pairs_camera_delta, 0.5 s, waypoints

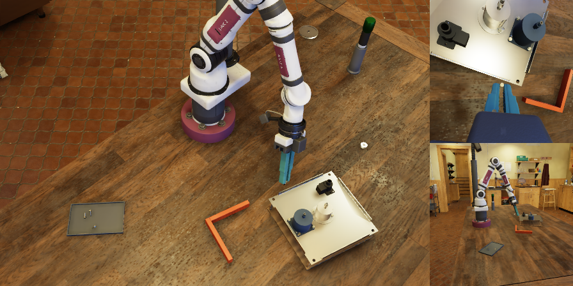R 188 93 1231, -4 87 49, -71 32 -62, 6. Camera 1880, 2 -61 -79

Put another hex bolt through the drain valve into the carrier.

position x=+98 y=-10 z=+18 rotation rx=+1.9 ry=+20.7 rz=-0.5 grip=-3
